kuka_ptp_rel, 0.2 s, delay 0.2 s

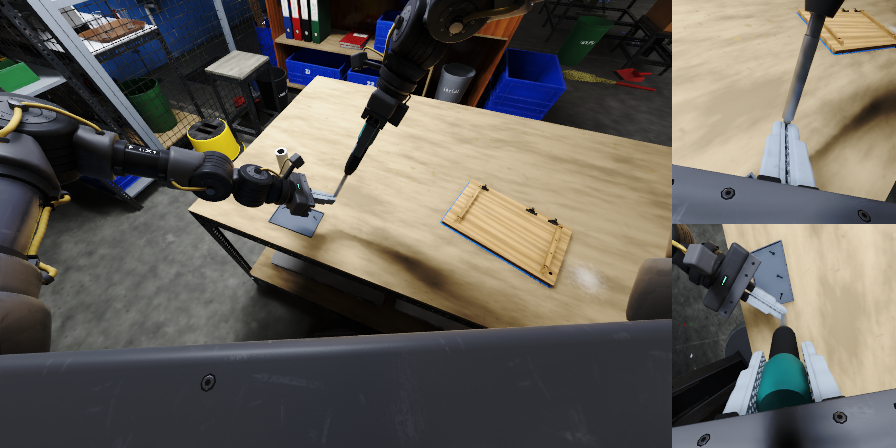R joints 126 19 -126 97 -37 39 -64, 536 -81 255, -10 38 -92, 88 -41 -26, 36. L joints 92 29 -124 110 1 -8 -96, 516 -5 98, 22 -82 -54, -97 -26 0, 1. Torso joints 659. Base. Camera 120 -3 581, 54 -3 -84, -5 -100 0

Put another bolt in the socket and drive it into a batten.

R: PTP_REL {A1 -0.37, A2 0.18, A3 0.40, A4 -0.20, A5 -0.30, A6 0.03, A7 -3.18}
R: GRIP(0.7)
L: GRIP(0.4)
